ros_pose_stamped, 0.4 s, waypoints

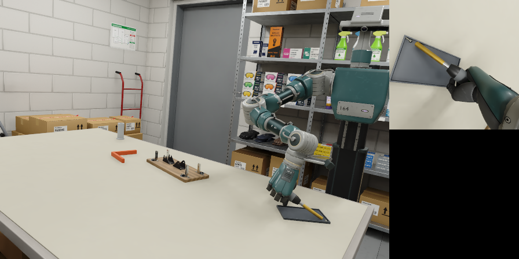R 505 -101 26, -46 -36 -81, 85 8 -52, 0, tips 35 65 102, 20 39 66, 6 38 66, -10 35 61, -22 33 57. Base. Camera 1482 225 420, -79 -58 -18, -60 79 9
pose: {position: {x: 0.5054, y: -0.1010, z: 0.0255}, orientation: {x: -0.609, y: -0.732, z: 0.299, w: 0.065}}
gripper: {position: 0.0000}
thumb: {thumb_x: 0.0350, thumb_y: 0.0647, thumb_z: 0.1021}
index: {index_x: 0.0202, index_y: 0.0389, index_z: 0.0663}
middle: {middle_x: 0.0057, middle_y: 0.0379, middle_z: 0.0659}
ring: {ring_x: -0.0097, ring_y: 0.0346, ring_z: 0.0606}
little: {little_x: -0.0224, little_y: 0.0335, little_z: 0.0573}
base: {forward: 0.0000, left: 0.0000, turn_left: 0.000}

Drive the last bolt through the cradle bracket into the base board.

pose: {position: {x: 0.5085, y: -0.0959, z: 0.0177}, orientation: {x: -0.609, y: -0.750, z: 0.257, w: 0.029}}
gripper: {position: 0.0004}
thumb: {thumb_x: 0.0339, thumb_y: 0.0647, thumb_z: 0.1019}
index: {index_x: 0.0212, index_y: 0.0460, index_z: 0.0564}
middle: {middle_x: 0.0056, middle_y: 0.0451, middle_z: 0.0591}
ring: {ring_x: -0.0109, ring_y: 0.0436, ring_z: 0.0566}
little: {little_x: -0.0224, little_y: 0.0405, little_z: 0.0503}
